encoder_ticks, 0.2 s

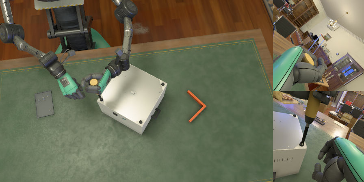R joints 68 2 -47 69 34 -60 36, 656 113 218, 10 36 -93, 94 26 20, 2, tips 17 34 107, 18 60 108, 6 43 74, -10 40 66, -21 38 59. L joints 66 35 -38 64 138 -40 12, 692 133 401, -1 -99 12, -100 0 -10, 0, tips 36 -63 103, 20 -36 70, 5 -34 69, -9 -33 63, -22 -32 60. Torso joints 244. Base. Camera 1095 311 1296, -36 5 -93, 14 99 0
2817,2073,1508,2831,2437,1366,2457,2,17,34,107,18,60,108,6,43,74,-10,40,66,-21,38,59,2793,2443,1611,2779,3619,1592,2180,0,36,-63,103,20,-36,70,5,-34,69,-9,-33,63,-22,-32,60,244,0,0,2048

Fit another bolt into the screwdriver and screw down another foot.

2817,2073,1508,2831,2438,1366,2457,2,17,35,107,18,60,108,6,43,74,-10,41,66,-21,38,59,2793,2441,1611,2775,3617,1589,2176,0,35,-65,102,21,-45,57,5,-44,60,-9,-42,55,-22,-42,49,244,0,0,2048
